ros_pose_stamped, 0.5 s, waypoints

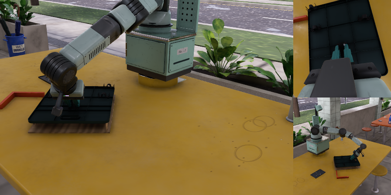R 521 63 71, -48 -48 -74, -71 71 0, 16. Camera 1030 854 479, -69 -61 -39, -67 74 2
pose: {position: {x: 0.5208, y: 0.0631, z: 0.0706}, orientation: {x: 0.356, y: -0.861, z: 0.140, w: 0.335}}
gripper: {position: 0.0156}

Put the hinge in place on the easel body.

pose: {position: {x: 0.5228, y: 0.0629, z: 0.0668}, orientation: {x: 0.352, y: -0.864, z: 0.135, w: 0.334}}
gripper: {position: 0.0095}
